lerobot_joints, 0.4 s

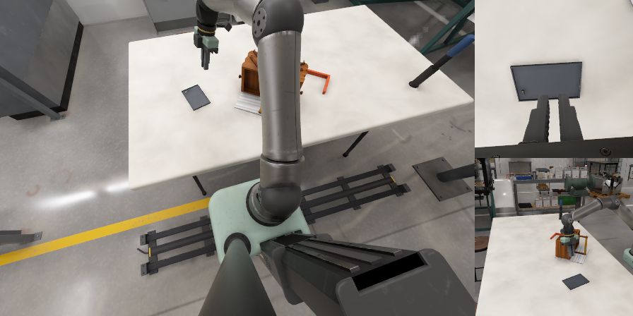R joints 13 43 29 68 -4 75 -97, 651 90 156, -8 25 -96, -95 -30 0, 10. Torso joints 395. Base. Camera -11 134 623, 39 -11 -91, -28 -96 0
{"j1.pos": 12.8, "j2.pos": 43.4, "j3.pos": 28.9, "j4.pos": 67.7, "j5.pos": -4.5, "j6.pos": 75.1, "j7.pos": -96.9, "grip.pos": 9, "t1.pos": 395.1, "forward.pos": 0.0, "left.pos": 0.0, "turn_left.pos": 0.0}

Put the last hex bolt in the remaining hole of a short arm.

{"j1.pos": 11.0, "j2.pos": 57.6, "j3.pos": 34.4, "j4.pos": 55.3, "j5.pos": 3.5, "j6.pos": 78.1, "j7.pos": -100.2, "grip.pos": 9, "t1.pos": 395.1, "forward.pos": 0.0, "left.pos": -0.2, "turn_left.pos": 0.0}
